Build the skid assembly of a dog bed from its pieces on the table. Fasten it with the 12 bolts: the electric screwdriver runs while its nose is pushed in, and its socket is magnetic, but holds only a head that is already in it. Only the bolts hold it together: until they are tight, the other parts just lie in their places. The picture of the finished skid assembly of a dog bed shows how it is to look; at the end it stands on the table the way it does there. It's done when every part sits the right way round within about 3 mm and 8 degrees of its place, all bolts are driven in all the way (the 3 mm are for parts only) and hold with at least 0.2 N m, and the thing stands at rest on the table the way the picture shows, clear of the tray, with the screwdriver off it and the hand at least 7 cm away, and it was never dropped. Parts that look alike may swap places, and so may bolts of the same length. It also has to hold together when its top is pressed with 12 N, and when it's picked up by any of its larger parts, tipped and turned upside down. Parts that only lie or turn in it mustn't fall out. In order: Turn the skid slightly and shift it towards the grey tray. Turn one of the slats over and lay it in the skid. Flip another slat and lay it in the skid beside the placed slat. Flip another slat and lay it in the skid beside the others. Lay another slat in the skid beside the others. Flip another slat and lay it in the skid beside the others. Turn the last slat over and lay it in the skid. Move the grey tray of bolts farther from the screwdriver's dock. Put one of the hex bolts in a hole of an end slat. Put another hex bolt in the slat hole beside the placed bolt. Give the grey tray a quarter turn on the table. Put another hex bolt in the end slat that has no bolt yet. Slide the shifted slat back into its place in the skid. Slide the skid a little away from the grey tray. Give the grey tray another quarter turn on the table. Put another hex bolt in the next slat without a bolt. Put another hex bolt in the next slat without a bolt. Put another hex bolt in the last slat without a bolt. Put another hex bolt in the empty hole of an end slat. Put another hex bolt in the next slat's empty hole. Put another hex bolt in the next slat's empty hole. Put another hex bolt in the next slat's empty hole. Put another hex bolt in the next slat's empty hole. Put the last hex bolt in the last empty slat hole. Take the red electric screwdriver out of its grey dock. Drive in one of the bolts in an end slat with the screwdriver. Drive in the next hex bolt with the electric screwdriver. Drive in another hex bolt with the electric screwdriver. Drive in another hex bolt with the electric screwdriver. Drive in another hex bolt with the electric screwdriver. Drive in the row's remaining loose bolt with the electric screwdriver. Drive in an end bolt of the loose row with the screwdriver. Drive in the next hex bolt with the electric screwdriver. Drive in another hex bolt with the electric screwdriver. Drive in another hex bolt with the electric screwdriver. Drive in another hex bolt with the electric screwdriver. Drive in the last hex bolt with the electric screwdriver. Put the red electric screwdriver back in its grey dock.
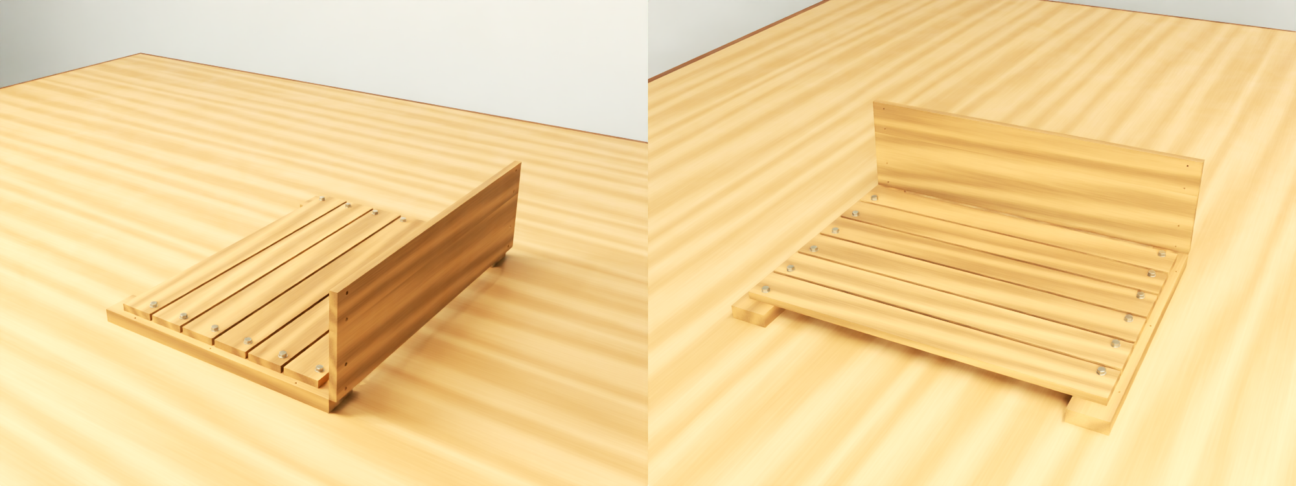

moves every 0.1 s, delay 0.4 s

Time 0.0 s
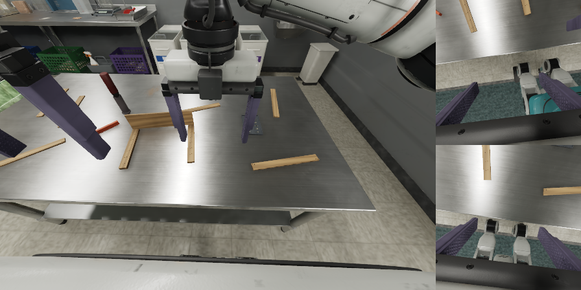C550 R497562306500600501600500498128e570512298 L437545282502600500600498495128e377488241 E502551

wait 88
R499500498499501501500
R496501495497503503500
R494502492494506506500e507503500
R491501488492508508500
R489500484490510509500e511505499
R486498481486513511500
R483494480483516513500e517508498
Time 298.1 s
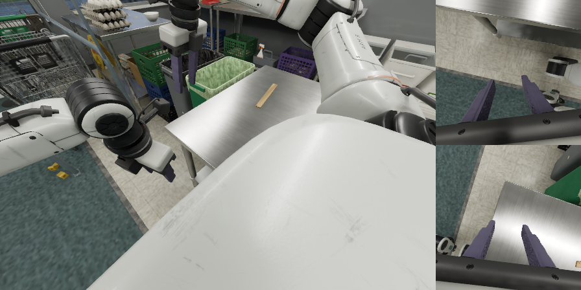C550 R471564366482598511551500586056e554515348 L456595300497599516591509461056e408527237 E451551

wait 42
R501498503500502500500 L498497499500499500500
R502496509499505501500 L495493497500498500500
R504495518498510502500 L488487493500495499500
R508498528498516503500 L481482488500492499500
R513503536498520503500 L474479483500490499500
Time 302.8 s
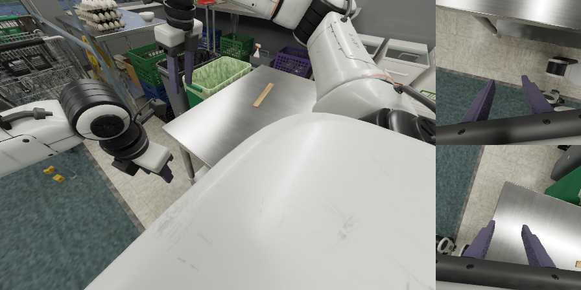C550 R470564366482598511552500586056e553515348 L455595299497599516592509462056e407527236 E451551

R518510541498522504500 L468479480500488499500
R522515542498523503500 L463480478501487499500
R526519541499523502500e510506499 L462483477500487498500
R528520538500522501500 L462485477500488498500e484493465
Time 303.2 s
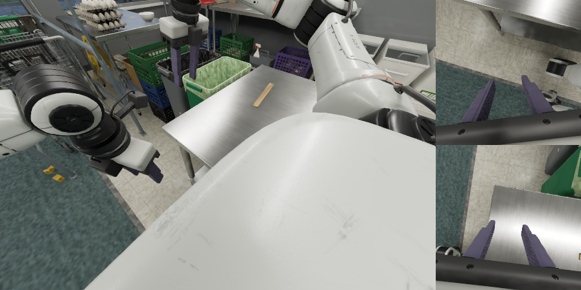C550 R474563378481597512569505572056e555516348 L448587294497599516596508472056e402524229 E451551

R531520536500521501500 L461485476500488499500
R533522533500520500500 L461486476500488499500
R535522531501519500500 L461488476500488499500
R536521528501518499500 L461488476500488499500
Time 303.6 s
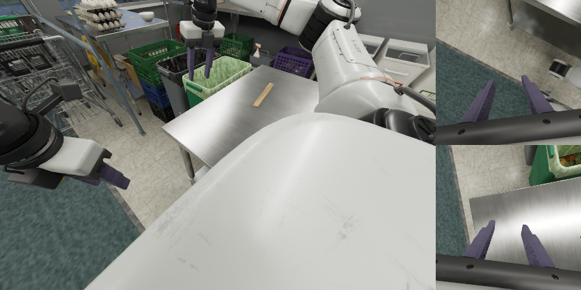C550 R485570396482597516590509543056e559519348 L431579284496598517599505491056e393521213 E451551

R539521526501518499500 L461488476500488499500
R540521524502518499500 L460489476501488500500e496497466
R542521522502517498500 L459490476501488500500
R543520521502516497500 L460491477501488499500
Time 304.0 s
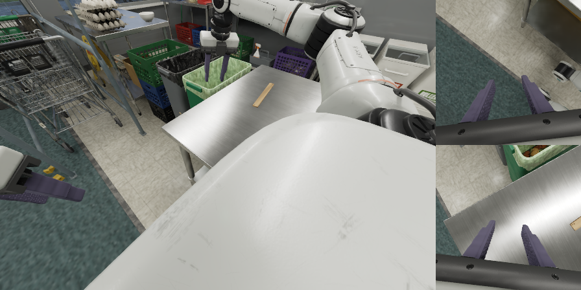C550 R500580409488597521598509515056e564524348 L414573273495598517599503510056e388520197 E451551

R544520519502516497500 L460491477500488499500
R545520518503516497500 L460492476500488500500
R546520516503515497500 L460492476501488500500
R547520514503515497500 L459493476501488500500
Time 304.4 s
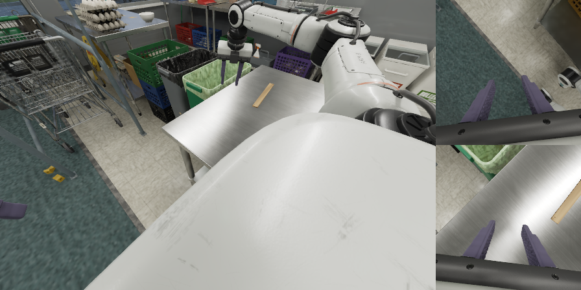C550 R518590420497597525599506489056e569527347 L396569262493598518596502528056e387521182 E451551

R546520512503514497500 L459494476501488500500e504499480
R543521510503513496500e506502497 L462495477501488500500
R539521509503511496500 L466496480501489500500
R529518506502508498500 L473499484501492500500
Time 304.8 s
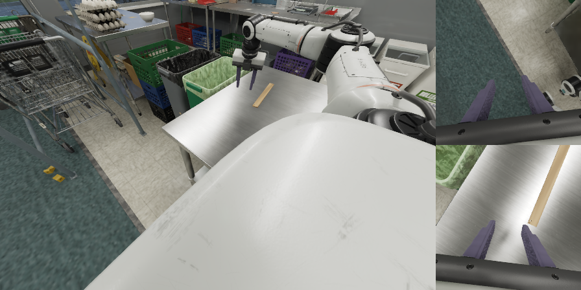C550 R539599427507596528594503466056e573530345 L379565251491598518589500545056e388522171 E451551

R519515503501505499500 L482502489500495500500
R510508502501503499500 L490500495
L496500498
hold
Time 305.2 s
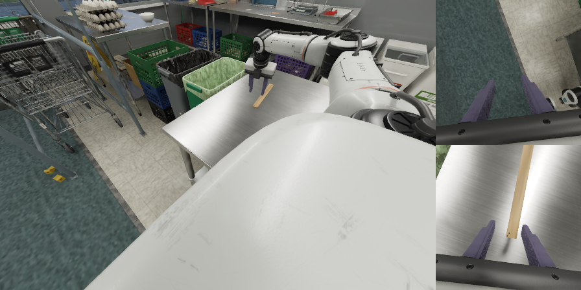C550 R555609430517594529587500451056e575533344 L364565242489598518581498559056e389522164 E451551

R499500500
hold
hold
hold
hold
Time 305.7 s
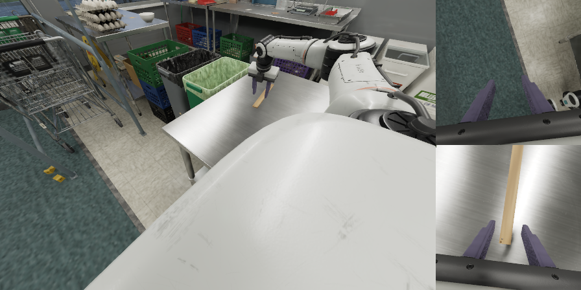C550 R558611431518594530586500448056e575533344 L362565241488598517580499560056e389522164 E451551

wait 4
R500501500500500500494
R500505500
R500511500
R500519500
R500524500
R499522500
R499518500
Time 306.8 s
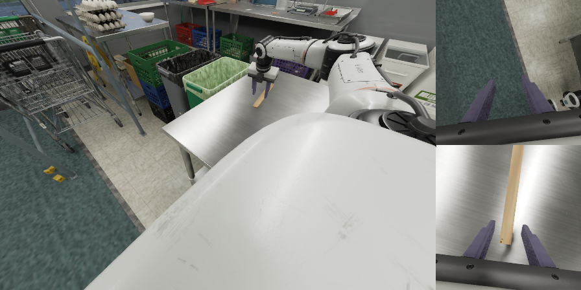C550 R558613431518594530586500448050e575534344 L362565241488598517580499560056e389522164 E451551

R500512500
R500506500
hold
hold
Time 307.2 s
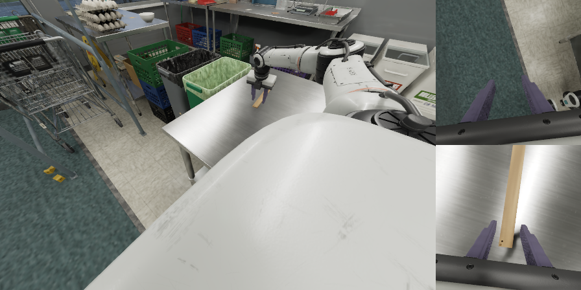C550 R558622431518594530586500448050e572537345 L362565241488598517580499560056e389522164 E451551

R500500500500500500470
hold
hold
hold
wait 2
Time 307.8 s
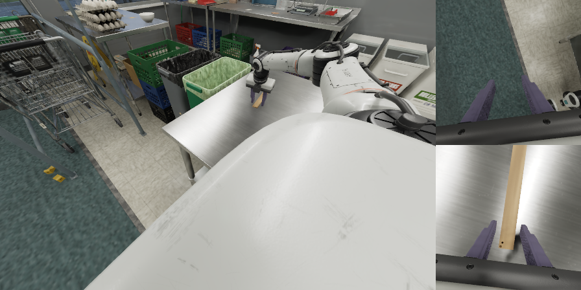C550 R558625431518594530586500448050e572537345 L362565241488598517580499560056e389522164 E451551

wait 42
R500499499
R500496499
R499492500
R497483498499500501500
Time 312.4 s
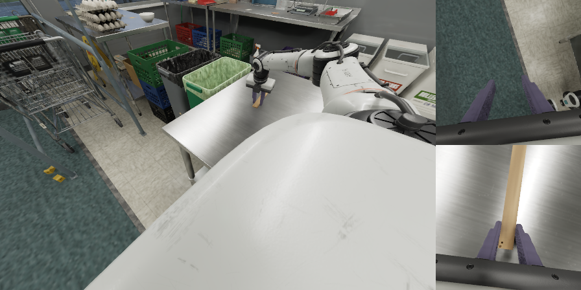C550 R558625431518594530586500448030e572537345 L362565241488598517580499560056e389522164 E451551

R493475494498500502500
R487470489496500504500
R480468485494500505500
R473469481492500506500
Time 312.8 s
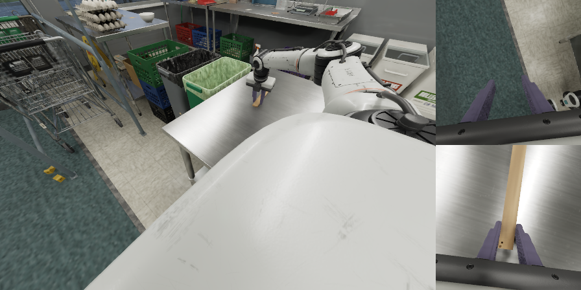C550 R557621430518594529586500448030e573536345 L362565241488598517580499560056e389522164 E451551

R468471476490500508500
R465473474490500508500e496491501
R464475473490500508500 Le500503500
R463476472490500508500e495493502
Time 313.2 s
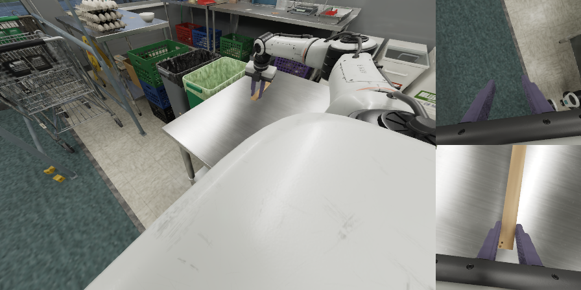C550 R548607424510597521585502448030e575533344 L362565241488598517580499560056e389522164 E451551

R464477472491500508500 Le500503500
R463477471491499508500e494492502
R463478471491499508500
R462477472491500508500
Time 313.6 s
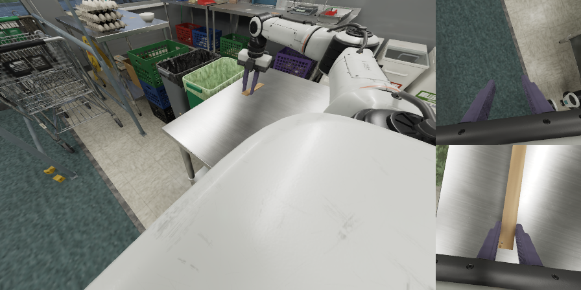C550 R533595412498600507585505447030e574530344 L362565241489598517580499560056e389523164 E451551

R463479472491500507500 L500501500500500500494
R462478472491500508500 L500497506501499499500
R462479471491500508500e491494502 L501494513501498497500
R462479471491500508500 L503489523501496493504
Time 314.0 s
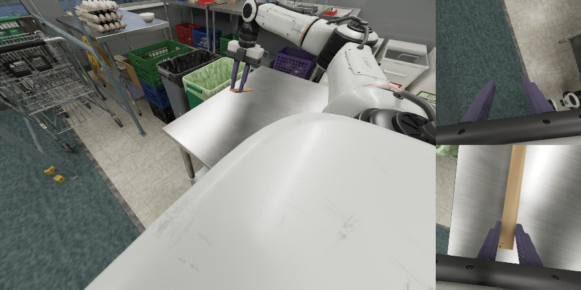C550 R516586399486599493584509447030e571528346 L362566241488598517580499560056e389523164 E451551

R462478472491500508500 L504484532501492488500
R462480471491500508500 L508481538502489482500
R463481471492500507500 L512481539503486478500
R462479471492500507500e489495502 L515482536503484475500
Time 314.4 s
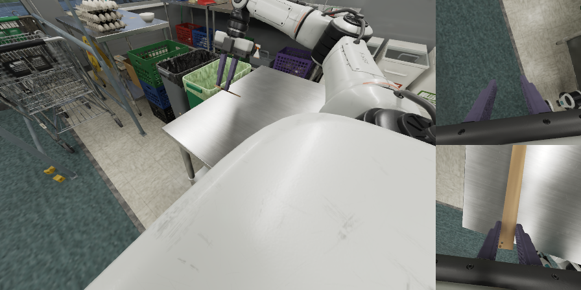C550 R499574386475595481583511446030e567525347 L362562247494598518577493563050e388521170 E451551

R461479471491500508500 L515483533503483474500
R461479471491500508500 L515485530503483474500
R462480471492500508500 L516485528502483474500
R463480471492500508500 L516486525502484473500
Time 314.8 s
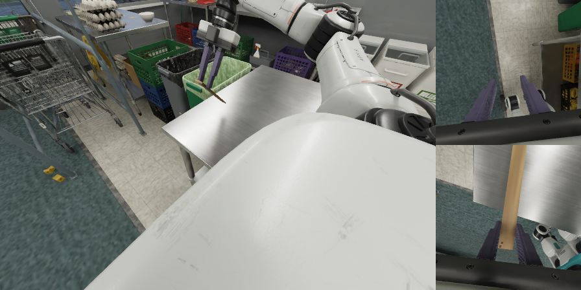C550 R482565373465588469582513444030e562523348 L368553263522595523557469576050e388517191 E451551

R462479471492500508500e486496502 L516487524502484473500
R462480471491500508500 L515488523502484473500
R462480471491500508500 L516489522502484473500
R462481472492500508500 L515489521502485472500
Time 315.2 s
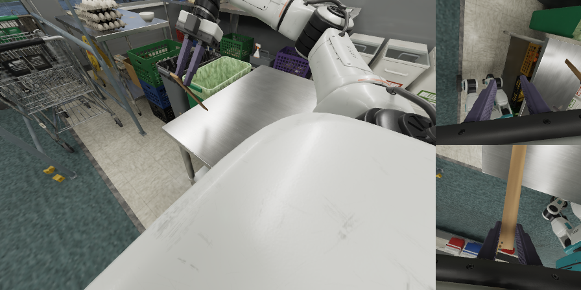C550 R465555360455579458580515442030e556522349 L376545276551578535518450585050e392517207 E451551

R462481472492500507500 L514490520502486472500e491527482
R462481472492500507500 L514492519502485472500
R462481471492500508500 L514493518503485472500
R463482471491500508500 L514497518503486472500e497549475
